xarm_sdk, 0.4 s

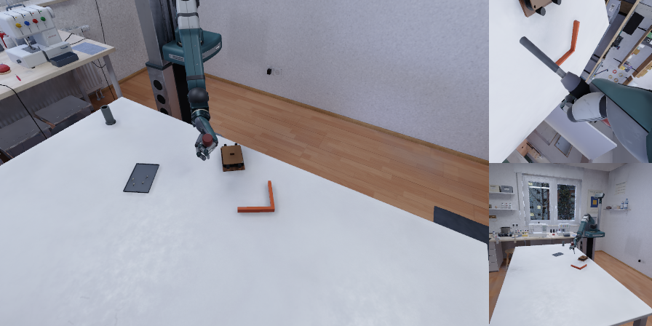R 517 -613 166, 0 -95 -32, 98 6 -18, 0, tips 35 65 102, 20 40 65, 5 40 63. Base. Camera 942 -1101 780, -31 63 -71, 89 46 2
arm.set_servo_cartesian([516.6, -612.7, 166.5, -151.2, 68.3, 120.3])
arm.set_gripper_position(0)
arm.move_thumb(34.7, 64.7, 102.5)
arm.move_index(20.2, 39.6, 65.3)
arm.move_middle(5.3, 40.1, 63.5)
base.move(0.0, 0.0, 0.0)

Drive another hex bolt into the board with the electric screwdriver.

arm.set_servo_cartesian([454.1, -671.4, 141.8, -148.0, 54.3, 116.7])
arm.move_thumb(34.2, 65.6, 102.0)
arm.move_index(21.3, 48.4, 57.1)
arm.move_middle(5.5, 47.1, 59.5)
base.move(0.2, 0.0, 0.0)
